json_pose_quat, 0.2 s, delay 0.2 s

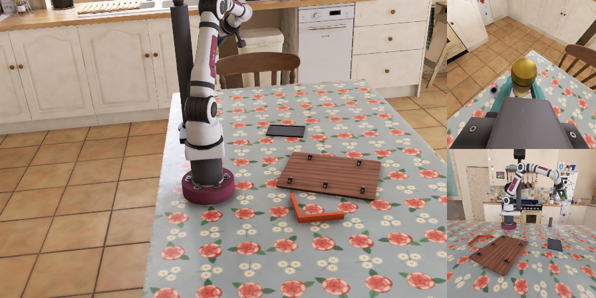R 46 526 333, -48 60 -64, 78 62 0, 36. Camera 45 -1306 819, 1 89 -46, 100 -4 -7
{"arm": {"position": [0.046, 0.526, 0.333], "rotation": [0.381, -0.394, -0.816, -0.184], "gripper": 0.036}}

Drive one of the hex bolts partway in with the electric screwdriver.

{"arm": {"position": [0.127, 0.540, 0.348], "rotation": [0.322, -0.589, -0.688, -0.277], "gripper": 0.026}}
